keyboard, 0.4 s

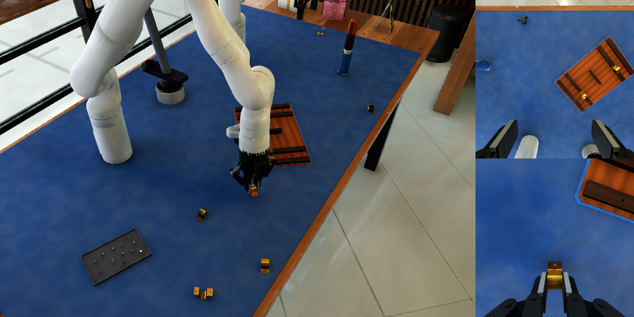R 40 798 727, 0 100 0, 90 0 43, 18. L 208 503 1151, 0 100 0, -55 0 -84, 85. Camera 1617, 0 70 72, 100 0 0

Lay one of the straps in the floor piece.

R> d11 r6 w25 e21 x5
